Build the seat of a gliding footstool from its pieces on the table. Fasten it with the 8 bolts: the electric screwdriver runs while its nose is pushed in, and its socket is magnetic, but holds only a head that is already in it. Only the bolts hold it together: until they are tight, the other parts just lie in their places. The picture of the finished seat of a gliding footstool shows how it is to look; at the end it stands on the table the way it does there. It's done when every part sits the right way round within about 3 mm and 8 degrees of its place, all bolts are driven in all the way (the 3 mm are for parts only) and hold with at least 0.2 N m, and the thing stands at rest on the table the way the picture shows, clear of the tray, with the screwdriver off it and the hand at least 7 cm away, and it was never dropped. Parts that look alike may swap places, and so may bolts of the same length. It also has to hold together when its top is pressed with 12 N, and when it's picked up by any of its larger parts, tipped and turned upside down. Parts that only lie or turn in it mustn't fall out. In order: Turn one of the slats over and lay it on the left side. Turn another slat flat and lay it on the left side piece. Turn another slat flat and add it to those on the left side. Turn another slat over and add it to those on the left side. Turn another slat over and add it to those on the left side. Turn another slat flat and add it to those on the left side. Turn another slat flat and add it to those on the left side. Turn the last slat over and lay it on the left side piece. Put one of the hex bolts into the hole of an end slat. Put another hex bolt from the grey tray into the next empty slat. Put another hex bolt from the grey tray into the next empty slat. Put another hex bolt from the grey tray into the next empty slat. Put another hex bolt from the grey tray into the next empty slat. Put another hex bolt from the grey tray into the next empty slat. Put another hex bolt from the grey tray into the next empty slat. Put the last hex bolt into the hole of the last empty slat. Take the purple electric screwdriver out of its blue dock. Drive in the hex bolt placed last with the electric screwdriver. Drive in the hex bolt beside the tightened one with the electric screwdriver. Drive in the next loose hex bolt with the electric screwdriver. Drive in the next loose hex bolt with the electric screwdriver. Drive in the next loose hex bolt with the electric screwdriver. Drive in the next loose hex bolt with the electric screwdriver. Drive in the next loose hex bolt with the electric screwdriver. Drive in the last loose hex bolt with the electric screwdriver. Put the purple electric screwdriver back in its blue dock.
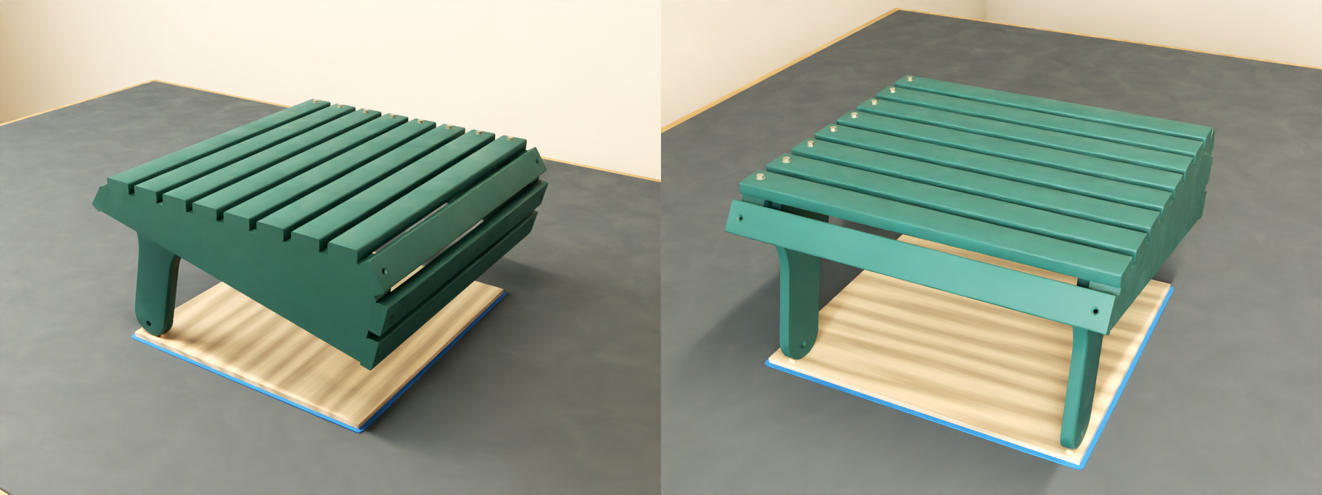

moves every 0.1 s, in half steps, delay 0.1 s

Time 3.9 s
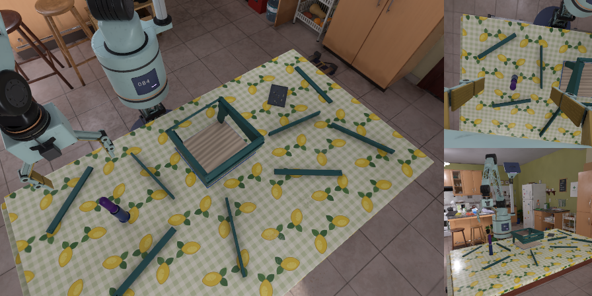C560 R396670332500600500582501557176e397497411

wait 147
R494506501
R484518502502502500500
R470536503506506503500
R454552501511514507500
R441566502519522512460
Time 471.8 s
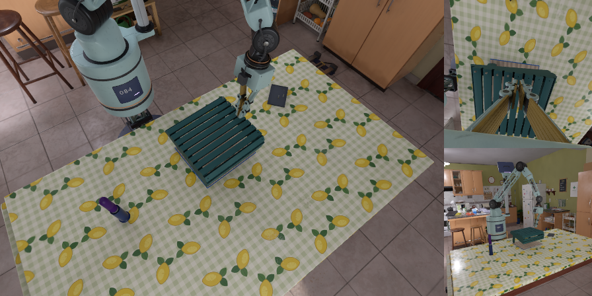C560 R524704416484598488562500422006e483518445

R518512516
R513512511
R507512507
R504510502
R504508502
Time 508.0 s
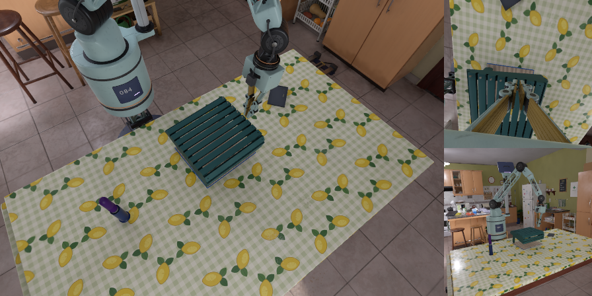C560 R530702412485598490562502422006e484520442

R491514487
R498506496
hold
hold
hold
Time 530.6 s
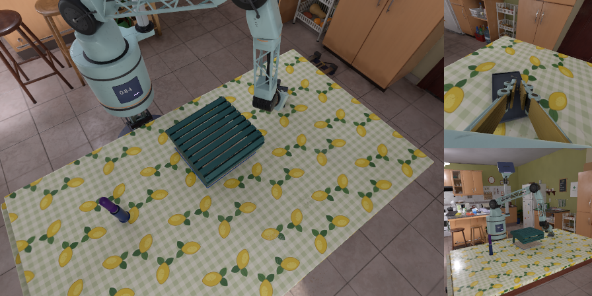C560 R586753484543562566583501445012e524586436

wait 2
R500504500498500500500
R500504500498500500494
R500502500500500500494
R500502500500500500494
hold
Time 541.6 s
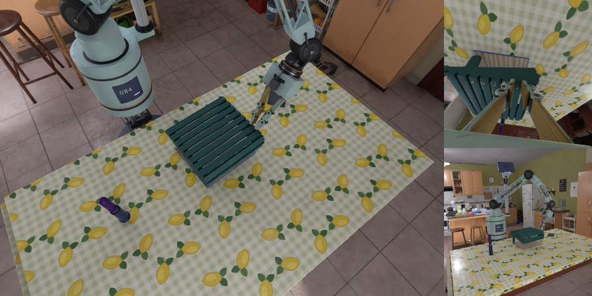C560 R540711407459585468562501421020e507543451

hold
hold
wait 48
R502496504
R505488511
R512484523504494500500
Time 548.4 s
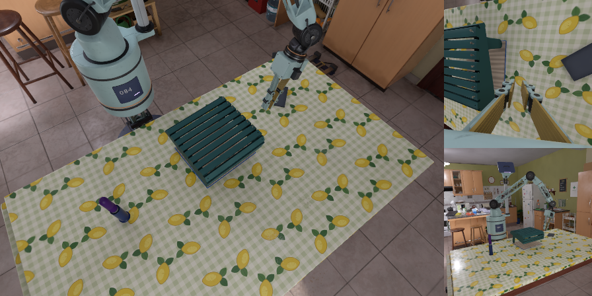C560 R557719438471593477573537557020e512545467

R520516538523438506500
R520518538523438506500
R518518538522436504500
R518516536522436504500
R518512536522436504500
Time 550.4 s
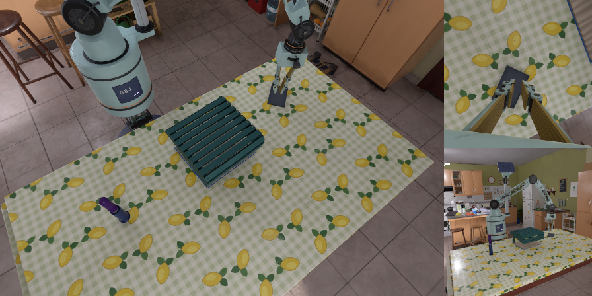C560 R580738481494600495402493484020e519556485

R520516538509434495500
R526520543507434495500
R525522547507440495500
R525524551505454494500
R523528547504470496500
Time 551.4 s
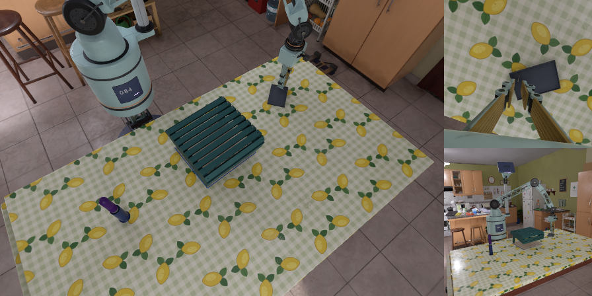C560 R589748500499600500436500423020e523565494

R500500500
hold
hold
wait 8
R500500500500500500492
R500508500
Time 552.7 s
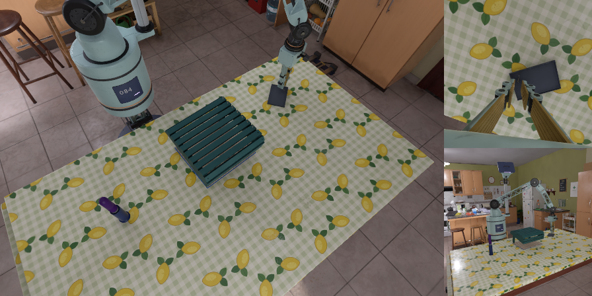C560 R589748500500600501436500423020e523565494

R502516502500502500500
R502518502
R500514500500502500500
R500510500
R500508500
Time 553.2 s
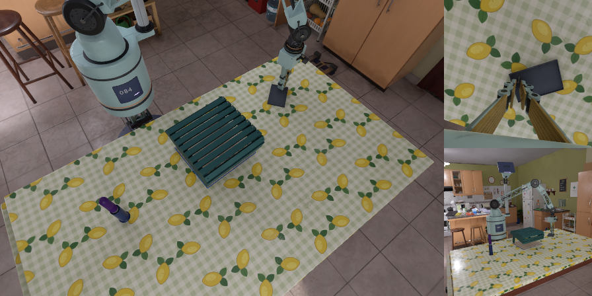C560 R589752500500600501435500424012e525568494

R498504498
R496502496
R496500496
hold
R498500498
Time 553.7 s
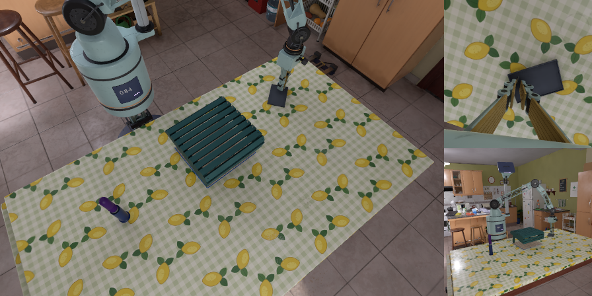C560 R588753500500600501435500424012e525568494

R496500496
R498498498
R500496500
hold
R500498500
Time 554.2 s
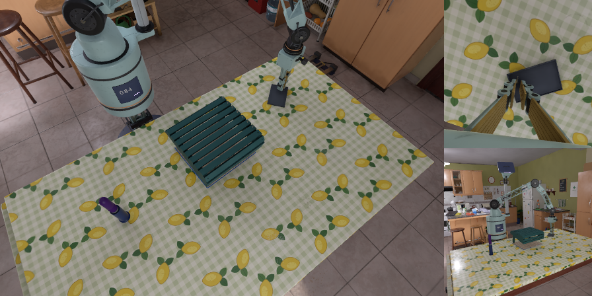C560 R588752499500600501435500424012e525568494

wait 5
R500498500
R500488502
R502478502496500502500
R504480504487502507500
R505490507477502512500
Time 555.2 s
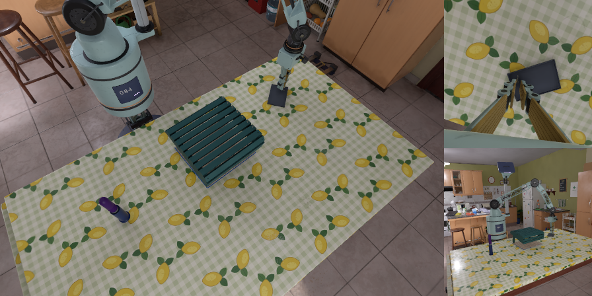C560 R588749499499600499435498424012e524566496

R505496507462504514500
R505494509451504511500
R503496508444500500500
R501496506441498490508
R502496504446494480500
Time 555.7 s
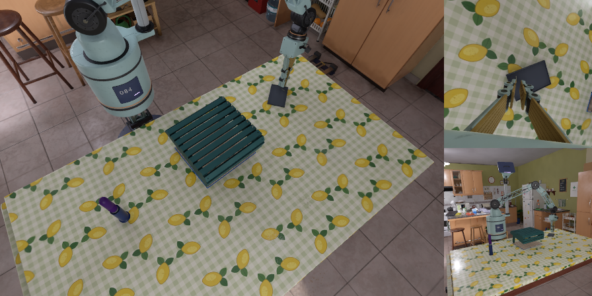C560 R589748501492593464434468432012e524576519

R502498502453488471500
R498498502461486466500
R496498504472484463500
R496500500480482462500
R496500498490480465500
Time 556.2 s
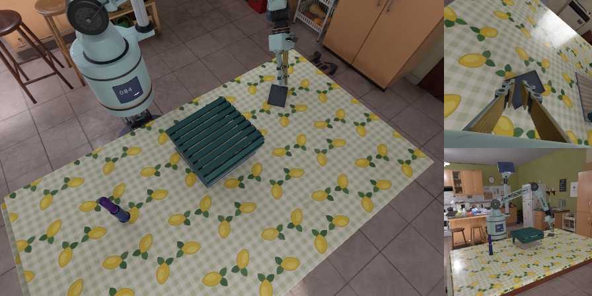C560 R589747501521575437430467437020e520578536

R496500498495480467500
R494498495501480468500
R494500495507480471500
R497500494511482475500
R499502492512482477500
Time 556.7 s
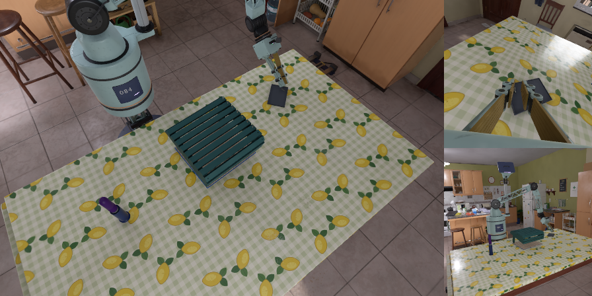C560 R588746500553564444435488425020e519576537

R501506494512486483500
R500514496507492491500
R500512498502496496500
hold
hold
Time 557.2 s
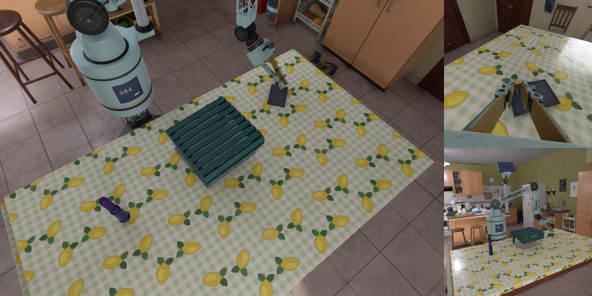C560 R588748500564562454442500419020e521578533

hold
R500502498
hold
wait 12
R500500500500500500492
R500508502
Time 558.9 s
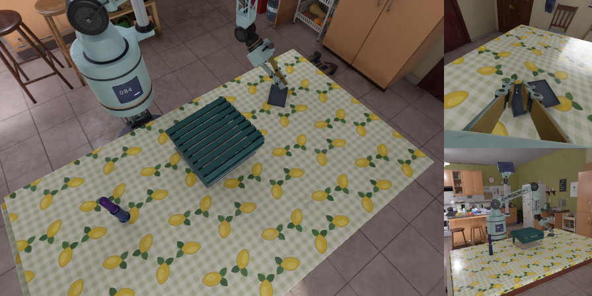C560 R588748499564562454442500419020e521579533

R500518502
R502520502500498500500
R502516502
R500510500
R500510500
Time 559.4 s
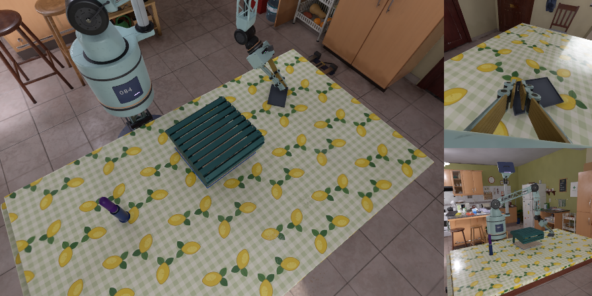C560 R588753500564562454442500418012e522583534

hold
hold
R500502498
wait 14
R500502498500500500494
R500502498500500500494
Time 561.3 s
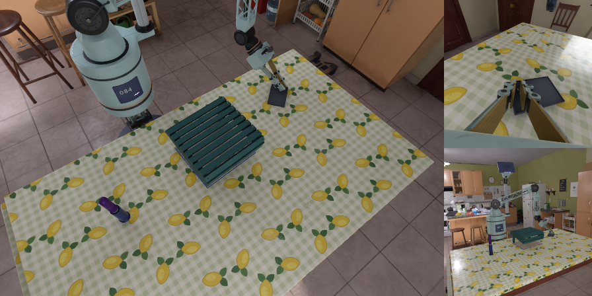C560 R588753500565562455442500418012e522583534

R500502500500500500494
hold
R500500500
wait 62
R500498500
R498484498
R498466496502502500500
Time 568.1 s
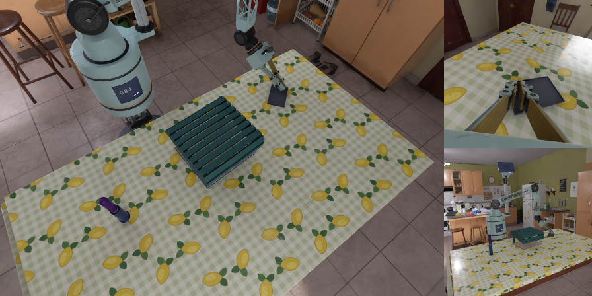C560 R588753499565562455442500418006e522582533

R495442493506512497500
R493424491511524493500
R493418489515540488500
R497420488520554482500
R497430490522560478500
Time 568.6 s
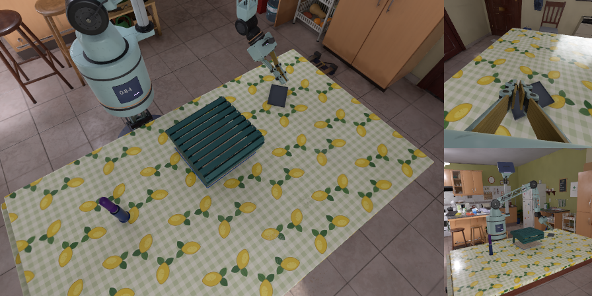C560 R587735497559562448427514433006e515565533

R495438489523562476500
R496444483521562474500
R494446479519562474500
R491448473519560474500
R487452468519560474500
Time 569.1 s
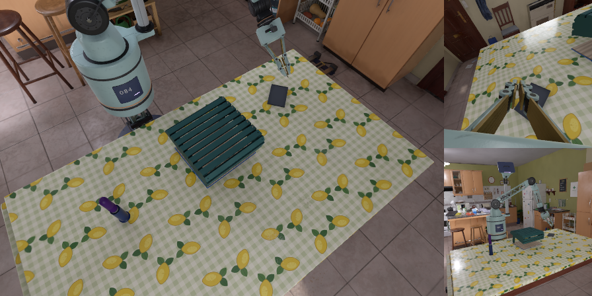C560 R586718492540563434411543487006e509554532

R484460460517560472500
R484464456515560471500
R483470452515560471500
R481474452513558471500
R479478450511558471500
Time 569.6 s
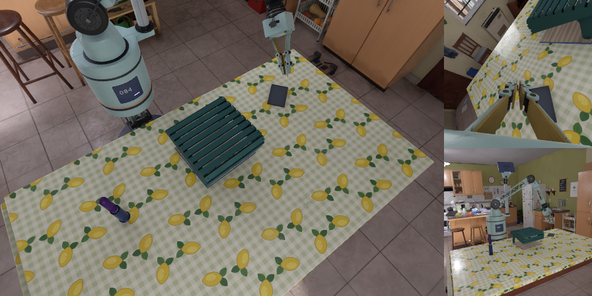C560 R581707480519567428434563541006e508548522

R479480450511560471500
R479486448511560471500
R480490446511558471500
R478494443509560471500
R476494445507560471500
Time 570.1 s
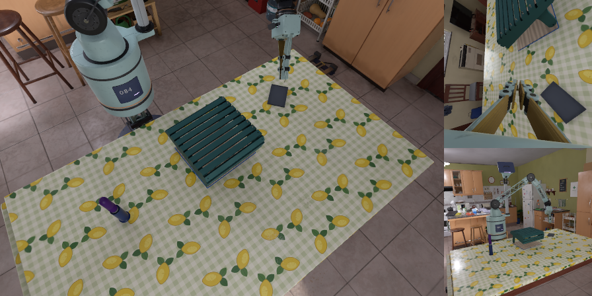C560 R575703465499573431486568572006e510545509

R478496445507558471500
R476496443507560471500
R476498441507560473500
R476498445505560472500
R476498445505560472500
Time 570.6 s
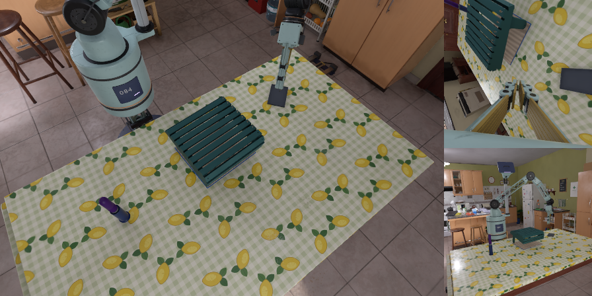C560 R568702450484579441546559567006e509541492

R474498445505560472500
R472498445505560472500
R472498445505560474500
R472500445503560474500
R474502445503562474500
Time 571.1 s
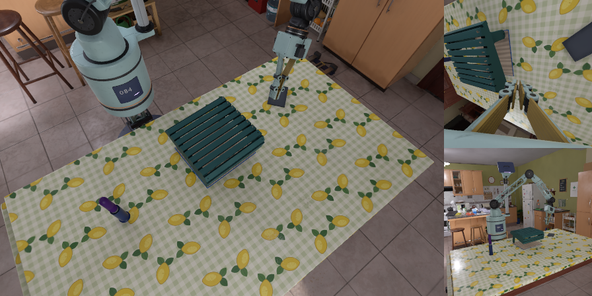C560 R560702435476587456588538528006e506536475

R473498447504562476500
R476496445504562476500
R472498445503562476500
R469498447503562476500
R470498445504562478500
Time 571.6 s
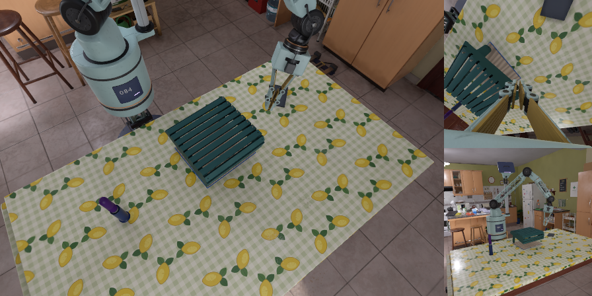C560 R552702420476593472595516472006e499531457

R470498441504562478500
R465502432504560480500
R459504427504554482500
R463504430503538486500
R470504443501522492500
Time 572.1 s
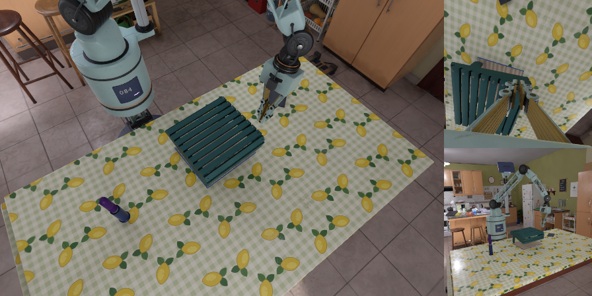C560 R543703403483598487567502426006e489527438

R480506464
R490512479498502500500
R495510491
hold
hold
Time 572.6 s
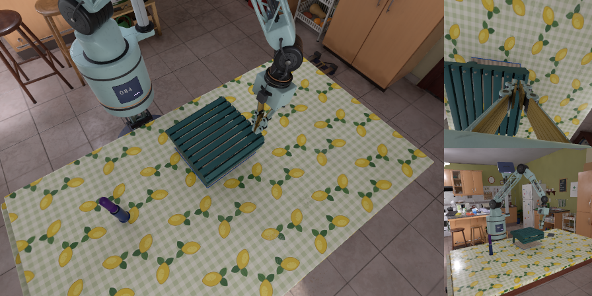C560 R539705396485598489562501421006e488527434

hold
hold
hold
hold
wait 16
R507502507
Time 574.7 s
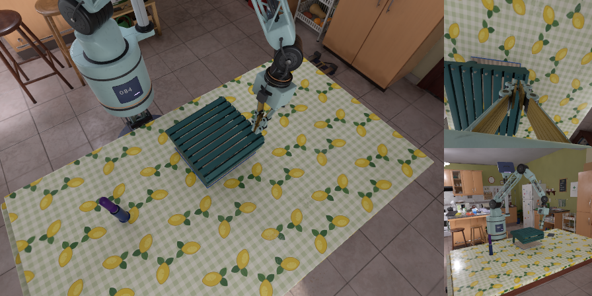C560 R539705396484598488562500422006e488527434

R517506514
R520510516
R519512514
R513512509
R505512507
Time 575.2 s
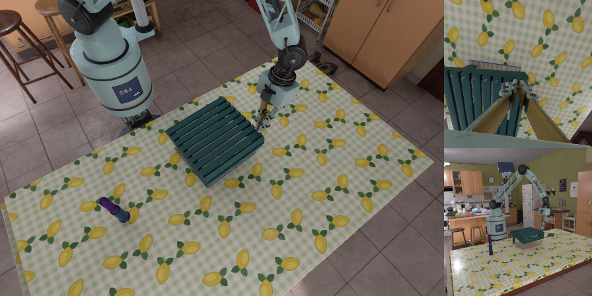C560 R544707399484598488562501422006e492530436

R502508502
R500504500
R498502498
R496502498
R496504496
R496504496
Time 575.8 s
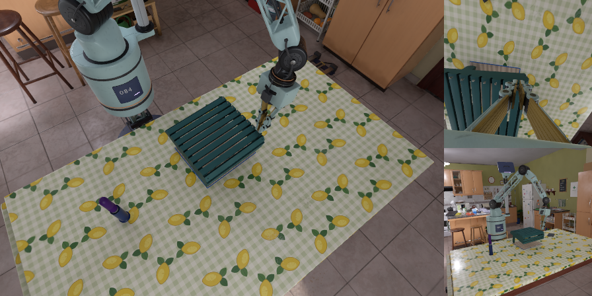C560 R543708399484598488562500422006e492530436

R498504500498500504500
R502504502493500511500
R504504502488500517500
R506504503484500516500
R506504503484500516500
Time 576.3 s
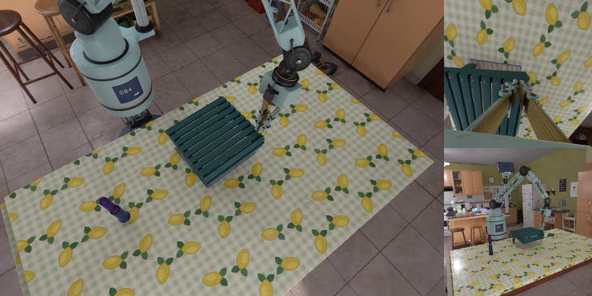C560 R544709399476596483562502421006e498535440

R506504503484500518500
R506506503484500518500
R504506504486498517500
R504504502489498513500
R504502502491500507500
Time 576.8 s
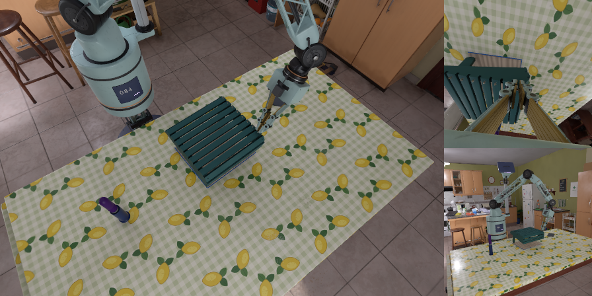C560 R545710400461588471562501421006e507545446

R502500502496500504500
hold
hold
hold
hold
hold
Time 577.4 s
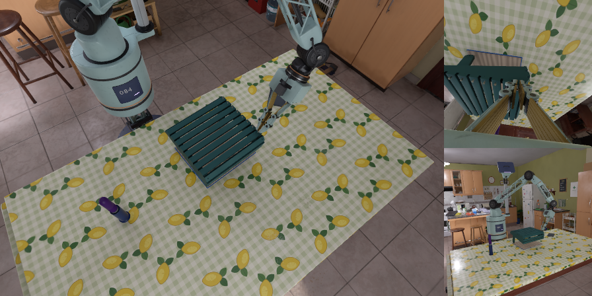C560 R545710400459586469562501421006e508546447

R502504500
R502506500500500500514
hold
hold
hold
hold
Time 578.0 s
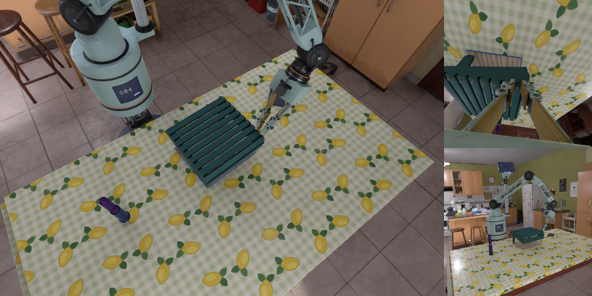C560 R545711401459586469562501421021e508547447

hold
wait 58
R498490500
R494474497
R477460488
R456454475
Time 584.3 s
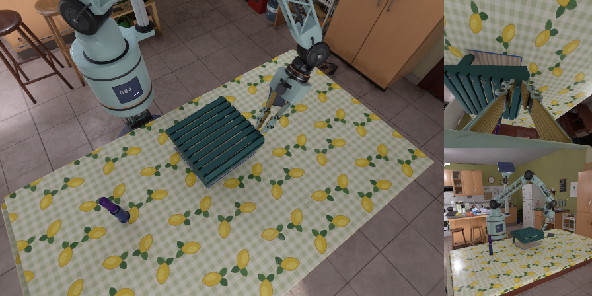C560 R544707400459586469562501421021e505542446

R435452465502500498500
R424450460504500496540
R414454457507502495500
R410464454507502493500
R406472452507502493500
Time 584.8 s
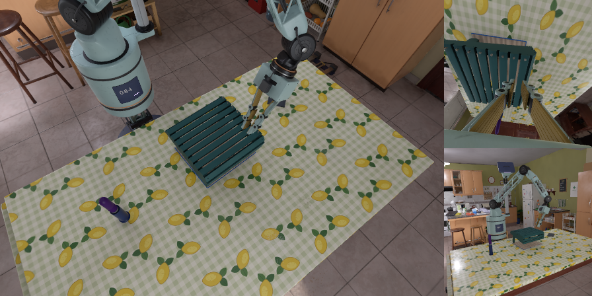C560 R525695390464589471562500422034e487524439

R405476452507500495500
R406480452507500495500
R406486452509502493500
R407488450509502493500
R407490448507500495500
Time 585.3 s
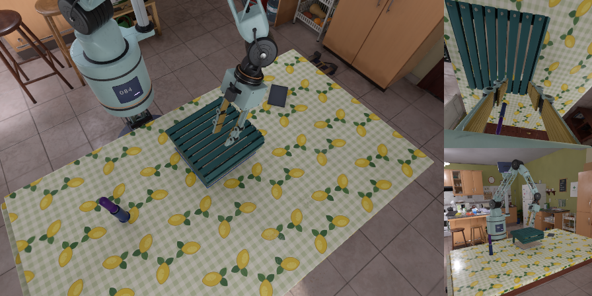C560 R502690378471593477562500422061e470513430

R409490448507500495500
R407492448507502493500
R407496446507502493500
R409500446505500492500
R409502448505500494500
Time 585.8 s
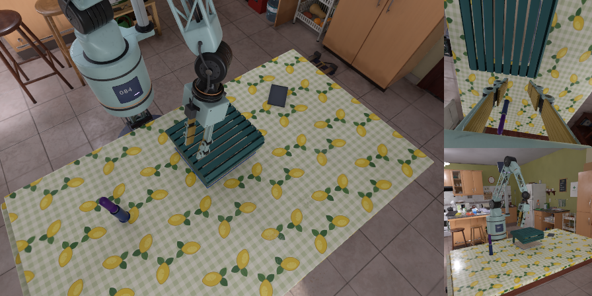C560 R474688362480597485562501421061e446505415

R407500448507500495500
R407500448507500493500
R405502448505502492500
R403502448505502492500
R405502450505500494500
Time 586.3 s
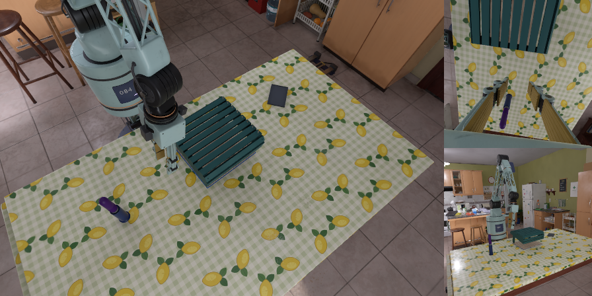C560 R449689347488599491562501421060e425502403

R407500450505500494500
R409498450505500494500
R407498448507500495500
R405500446505500494500
R407502448505500494500
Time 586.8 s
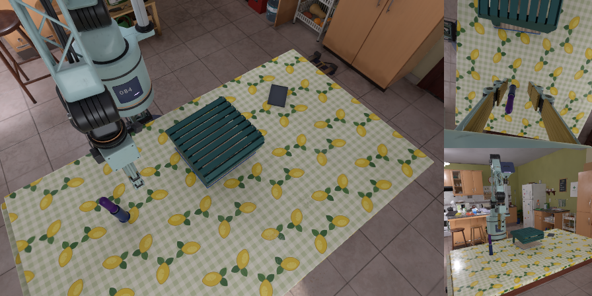C560 R423688333496600498562501422061e405503392

R411500450502500496500
R422500456
R437504467500502502500
R458512479
R477520488
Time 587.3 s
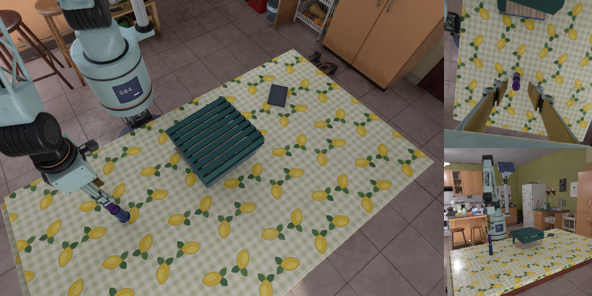C560 R402689321501600501562501421061e392507384

R491516493
hold
R500500500
hold
hold
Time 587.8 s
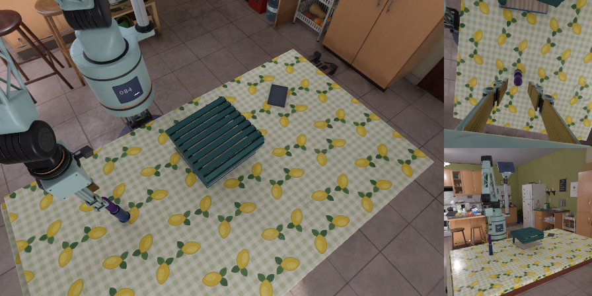C560 R400692320499600500562501421061e392508383

hold
hold
hold
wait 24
R500510500
R500524500
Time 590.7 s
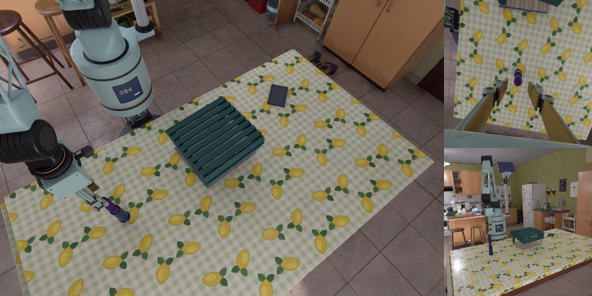C560 R400693320499600500562501421061e392508382

R500542498
R500554498
R500562498
R500568502
R500562502
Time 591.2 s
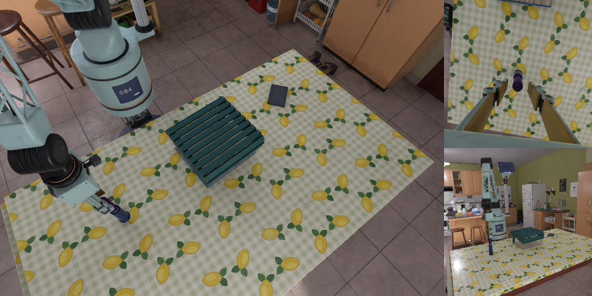C560 R400708320499600501562502421061e394518372

R500552502
R500536502
R500524502
R500514502
R500508500
